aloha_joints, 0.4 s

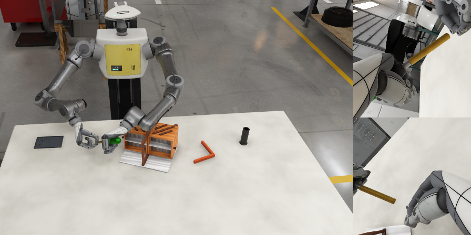R joints 35 43 -28 111 50 -64 117, 710 -155 141, 20 89 -40, 72 -42 -55, 0, tips 19 45 122, 20 57 123, 7 47 75, -11 45 66. L joints 79 25 -71 49 -72 20 115, 854 -95 186, 64 -15 -75, -18 92 -34, 0, tips 23 -65 115, 22 -42 71, 5 -40 72, -11 -39 64. Torso joints 633. Base. Camera 2077 -5 1333, -78 15 -60, 15 99 5
[1.374, 0.428, -1.233, 0.854, -1.262, 0.351, 2.013, 0.00, 0.023, -0.065, 0.115, 0.022, -0.042, 0.071, 0.005, -0.040, 0.072, -0.011, -0.039, 0.064, 0.609, 0.757, -0.494, 1.940, 0.864, -1.125, 2.041, 0.00, 0.019, 0.045, 0.122, 0.020, 0.057, 0.123, 0.007, 0.047, 0.075, -0.011, 0.045, 0.066, 0.633, 0.000, 0.000, 0.000]

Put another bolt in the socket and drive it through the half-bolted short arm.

[1.373, 0.431, -1.254, 0.873, -1.277, 0.334, 2.045, 0.00, 0.025, -0.071, 0.110, 0.022, -0.050, 0.061, 0.006, -0.050, 0.064, -0.011, -0.047, 0.058, 0.631, 0.758, -0.497, 1.932, 0.872, -1.133, 2.047, 0.00, 0.018, 0.047, 0.121, 0.020, 0.055, 0.122, 0.007, 0.047, 0.075, -0.011, 0.045, 0.065, 0.633, 0.000, 0.000, 0.000]
